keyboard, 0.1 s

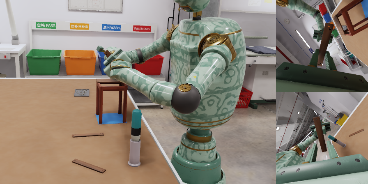R -80 265 1344, 19 1 -98, -70 70 -13, 32. L -91 242 1283, -20 0 98, -69 71 -14, 22. Base. Camera 588, 1 28 96, 100 -5 0

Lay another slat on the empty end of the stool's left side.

R> d2 s8 L> x5
